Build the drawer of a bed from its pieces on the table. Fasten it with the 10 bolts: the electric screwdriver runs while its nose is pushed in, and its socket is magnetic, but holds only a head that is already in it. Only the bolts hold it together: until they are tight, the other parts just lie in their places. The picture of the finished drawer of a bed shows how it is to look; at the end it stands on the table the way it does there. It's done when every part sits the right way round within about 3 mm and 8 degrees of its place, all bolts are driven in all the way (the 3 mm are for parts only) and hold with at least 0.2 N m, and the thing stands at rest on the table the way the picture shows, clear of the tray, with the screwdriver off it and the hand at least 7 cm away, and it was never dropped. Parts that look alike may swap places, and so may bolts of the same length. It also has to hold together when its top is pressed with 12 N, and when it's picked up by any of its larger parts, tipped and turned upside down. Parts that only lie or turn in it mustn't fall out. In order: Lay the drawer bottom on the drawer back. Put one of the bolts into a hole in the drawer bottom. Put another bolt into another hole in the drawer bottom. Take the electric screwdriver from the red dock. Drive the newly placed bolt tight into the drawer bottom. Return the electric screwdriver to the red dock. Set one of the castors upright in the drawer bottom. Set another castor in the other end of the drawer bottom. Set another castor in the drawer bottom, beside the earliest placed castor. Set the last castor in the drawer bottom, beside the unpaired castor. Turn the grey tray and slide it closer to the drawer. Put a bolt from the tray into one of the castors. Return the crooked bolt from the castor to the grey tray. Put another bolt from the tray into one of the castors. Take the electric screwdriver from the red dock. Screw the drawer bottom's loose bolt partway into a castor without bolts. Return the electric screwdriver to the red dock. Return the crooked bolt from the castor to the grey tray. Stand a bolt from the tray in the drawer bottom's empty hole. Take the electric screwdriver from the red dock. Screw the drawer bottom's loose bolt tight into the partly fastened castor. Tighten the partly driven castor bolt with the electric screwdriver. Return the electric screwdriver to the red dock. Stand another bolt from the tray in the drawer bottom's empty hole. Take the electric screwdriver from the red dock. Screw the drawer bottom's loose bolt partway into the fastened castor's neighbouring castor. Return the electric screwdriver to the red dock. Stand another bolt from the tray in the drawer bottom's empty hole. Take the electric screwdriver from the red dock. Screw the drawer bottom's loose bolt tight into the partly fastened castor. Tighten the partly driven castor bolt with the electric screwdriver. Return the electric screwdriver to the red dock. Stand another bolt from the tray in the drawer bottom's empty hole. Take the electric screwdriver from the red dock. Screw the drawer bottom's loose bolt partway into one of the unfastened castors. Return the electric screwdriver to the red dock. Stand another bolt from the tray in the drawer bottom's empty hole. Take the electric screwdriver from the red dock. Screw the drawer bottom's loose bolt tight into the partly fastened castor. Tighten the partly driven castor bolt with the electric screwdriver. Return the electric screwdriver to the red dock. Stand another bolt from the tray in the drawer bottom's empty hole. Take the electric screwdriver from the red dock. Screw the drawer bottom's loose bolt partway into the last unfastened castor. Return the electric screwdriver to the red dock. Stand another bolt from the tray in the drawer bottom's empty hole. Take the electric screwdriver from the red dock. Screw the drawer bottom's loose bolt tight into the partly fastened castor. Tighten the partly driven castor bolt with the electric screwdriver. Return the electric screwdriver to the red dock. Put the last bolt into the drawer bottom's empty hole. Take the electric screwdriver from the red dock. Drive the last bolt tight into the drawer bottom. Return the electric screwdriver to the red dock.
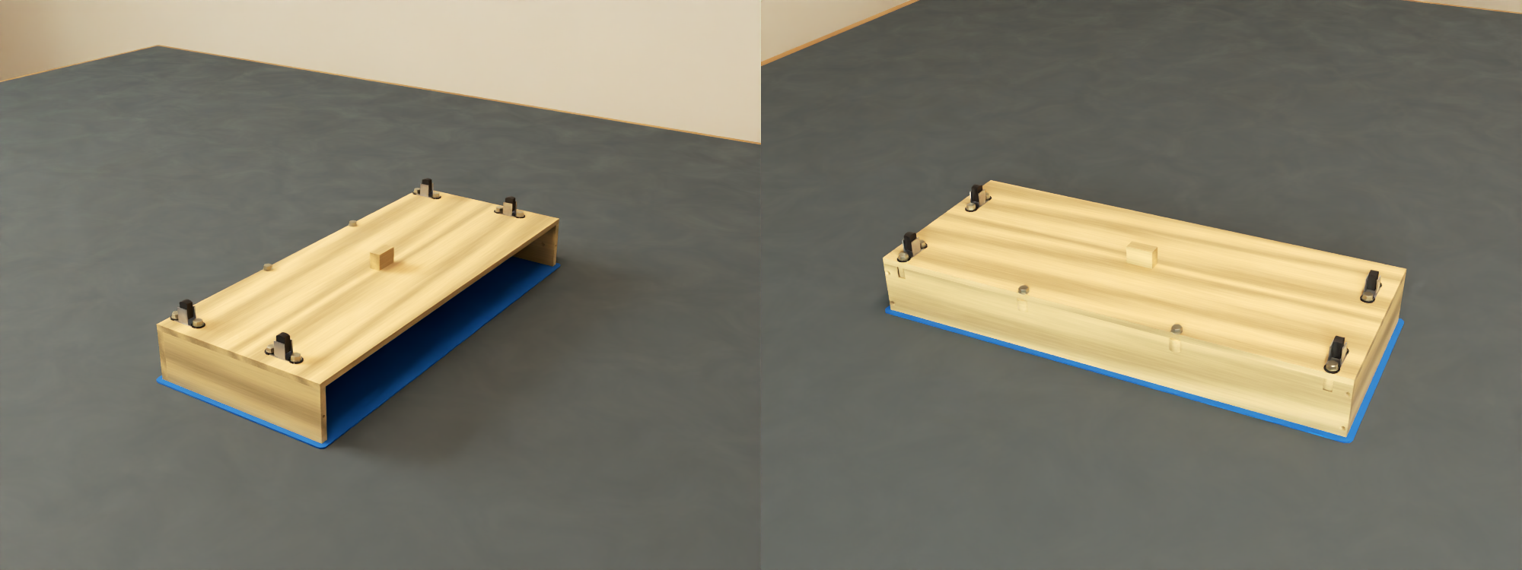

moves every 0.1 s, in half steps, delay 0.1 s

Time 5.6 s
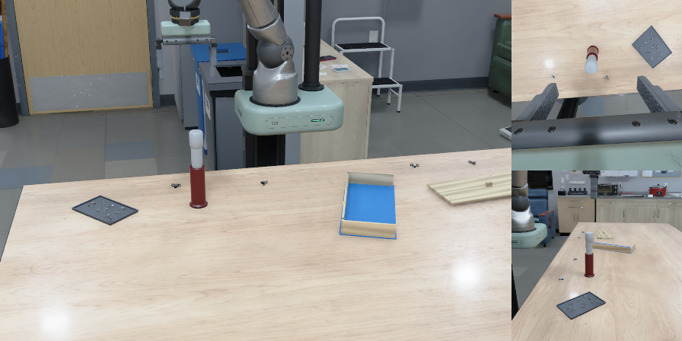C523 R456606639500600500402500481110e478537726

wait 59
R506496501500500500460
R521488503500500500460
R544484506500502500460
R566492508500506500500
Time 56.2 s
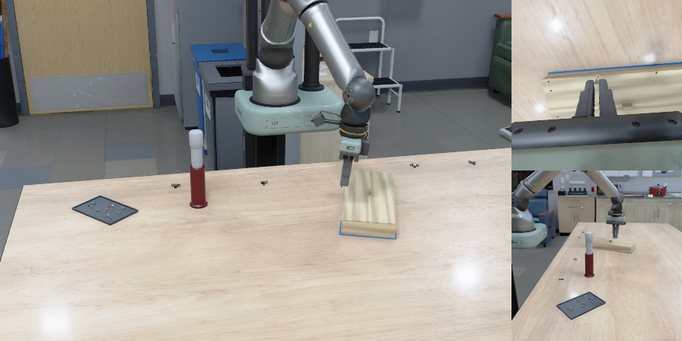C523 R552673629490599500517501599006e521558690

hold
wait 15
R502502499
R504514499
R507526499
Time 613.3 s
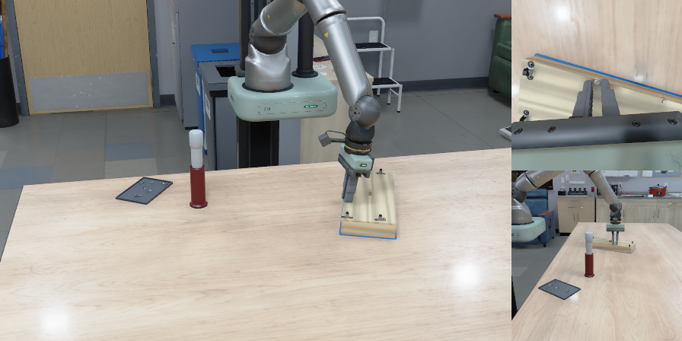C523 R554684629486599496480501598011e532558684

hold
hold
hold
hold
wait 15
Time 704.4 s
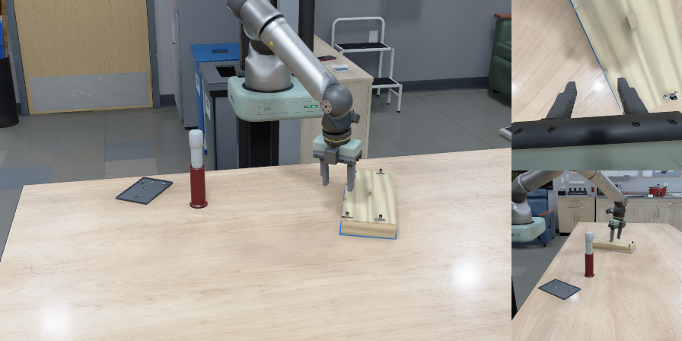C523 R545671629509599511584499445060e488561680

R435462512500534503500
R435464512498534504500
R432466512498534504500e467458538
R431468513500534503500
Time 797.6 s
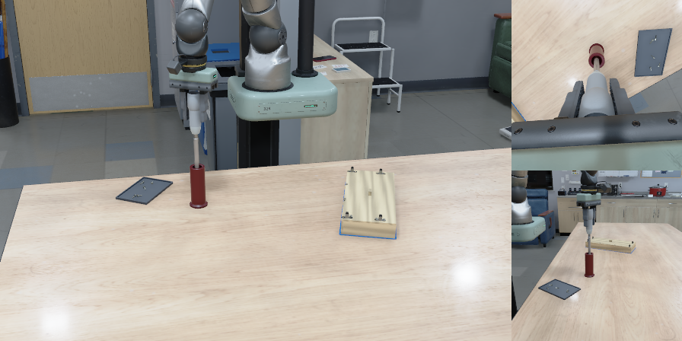C523 R461632645500600500407500536035e483524719

R569484487500528500500
R571500488500534500500
R571506488500536500500e523500494
R568508488500536500500
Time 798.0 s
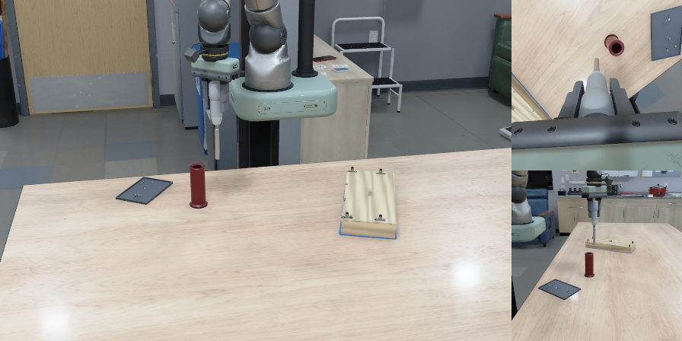C523 R476629643500600500417500556035e490522718

R568508488500536500500
R569510487500536500500
R568512488500534500500
R568512488499534498500
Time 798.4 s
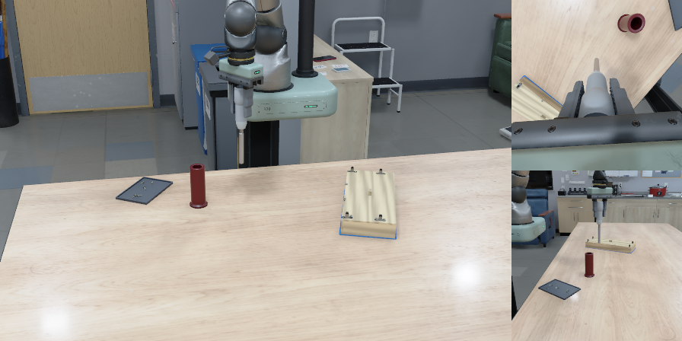C523 R492631640499600500435499576035e496523715

R569510490499534498500
R569508490500536500500
R569510487500536500500
R569512487500536500500
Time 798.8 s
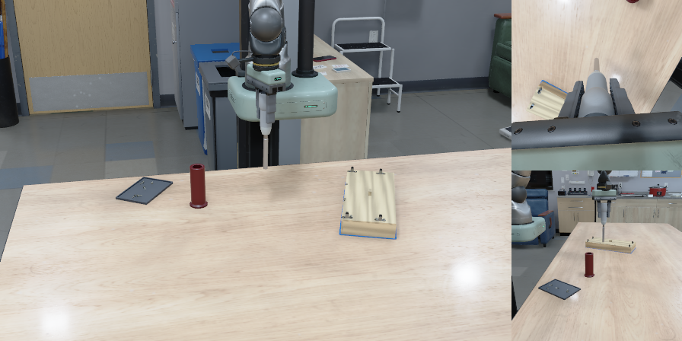C523 R507634638500600500458500591035e503525712

R568512488500536500500
R568512488500534500500
R568512488500534500500
R566512489500536500500
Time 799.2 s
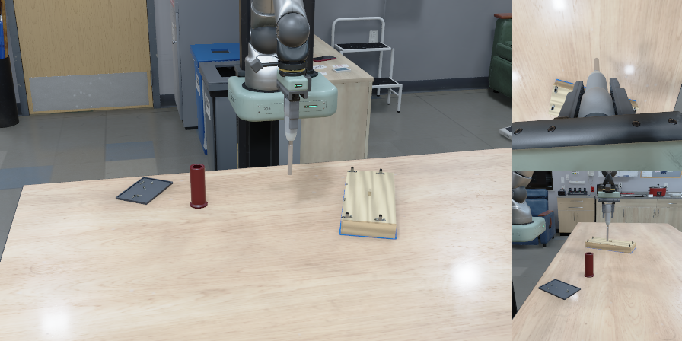C523 R520636635500600500481500598035e509526709

R566512492500536500500
R566514489500534500500
R565516488498534501500
R562518488498530501500e532520482
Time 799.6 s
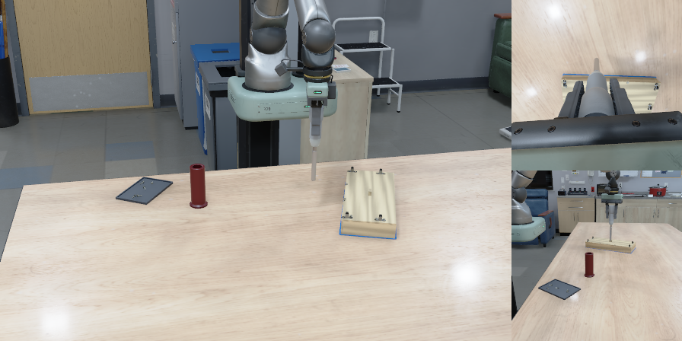C523 R535640633500600501508499600035e518530705

R561518489499522498500
R546522490499512498500
R531522493500506500500
R515516496
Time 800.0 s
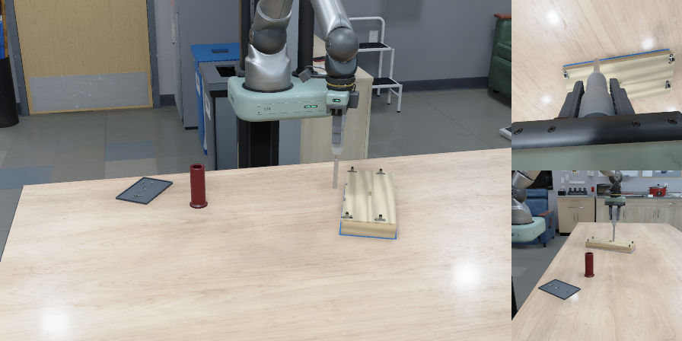C523 R549645630499600500525500597035e525535701

hold
hold
hold
hold
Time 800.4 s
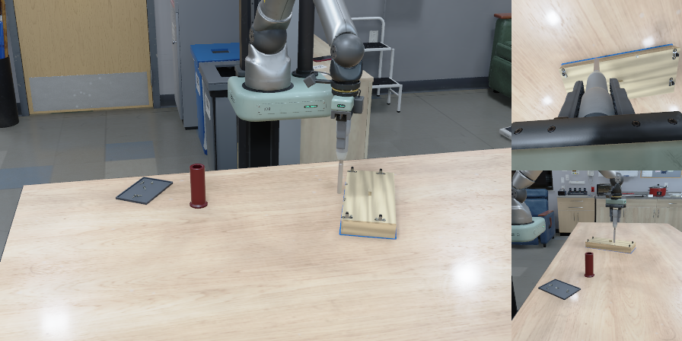C523 R550647630499600500526500597035e526536700

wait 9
R501500502
R509504498
R517508496
R517510496
R512510498
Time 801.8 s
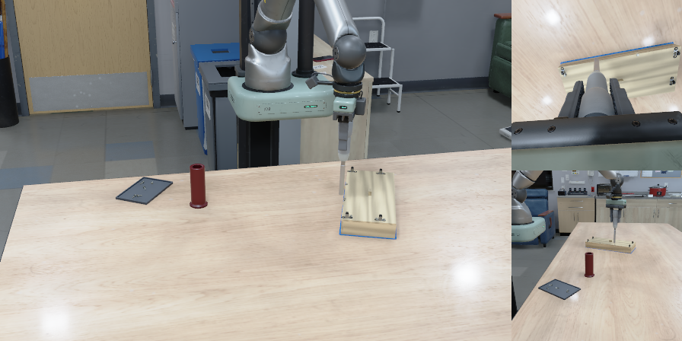C523 R552648630499600500526500597035e527537699

R506506498
R502504499
hold
R500500500
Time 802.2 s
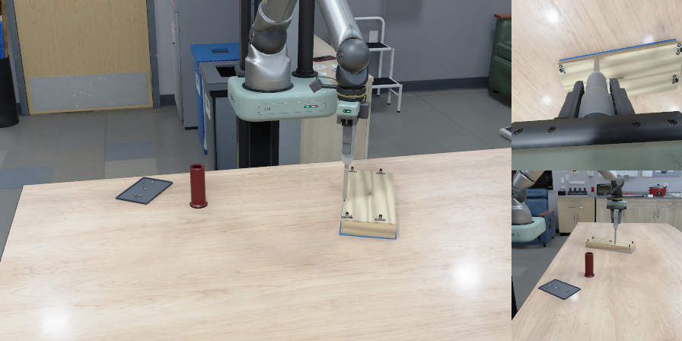C523 R553650629499600500526500597035e528538698

R500500500
R500500500500496500500
R498500501500478500500
R497500503500460500500
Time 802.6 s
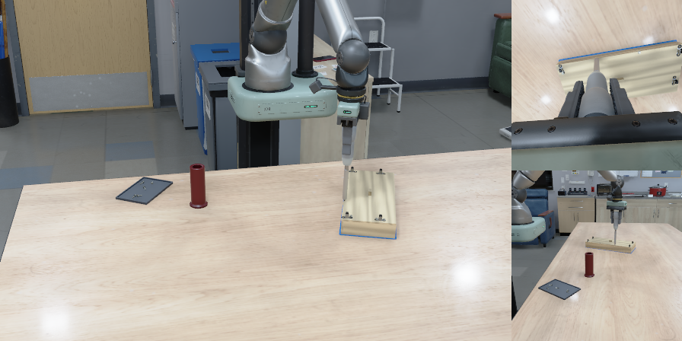C523 R553650629499600500519500598035e527538698

R497500500500450497500
R497498497502448499500
R502498499501450502500
R503498500498450501500
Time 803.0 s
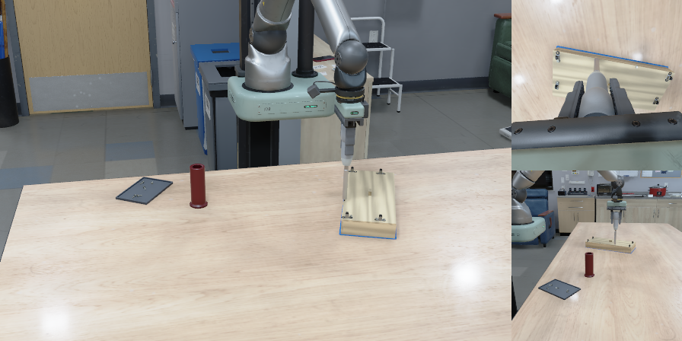C523 R553650629500600501481499598035e524539697

R500498503498450501500
R497498503500450500500
R497498503500448500500
R494498499500450500500e477504491
